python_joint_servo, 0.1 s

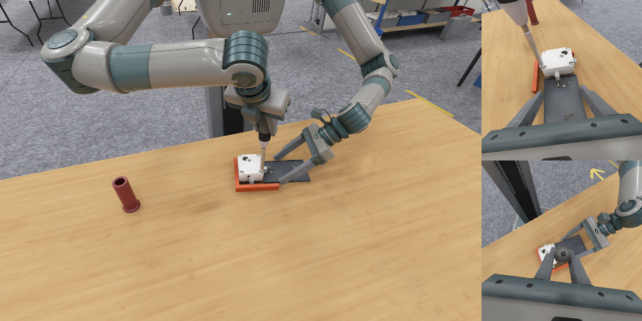R joints 70 35 -73 101 -76 88 109, 514 -82 204, -36 36 -86, 71 71 0, 32. L joints 39 30 -63 96 84 -63 122, 497 -9 19, -18 -69 -71, -97 25 0, 96. Torso joints 754. Base. Camera 994 -313 589, -69 23 -69, 32 95 0
right.servo_j([1.220, 0.612, -1.274, 1.765, -1.331, 1.537, 1.900])
right.gripper.move(0.032)
left.servo_j([0.687, 0.523, -1.098, 1.678, 1.474, -1.106, 2.126])
left.gripper.move(0.096)
torso.move(0.754)
base.move(0.000, 0.000, 0.000)

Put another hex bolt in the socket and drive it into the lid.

right.servo_j([1.220, 0.614, -1.273, 1.766, -1.329, 1.537, 1.898])
right.gripper.move(0.023)
left.servo_j([0.679, 0.512, -1.096, 1.675, 1.483, -1.092, 2.116])
left.gripper.move(0.086)
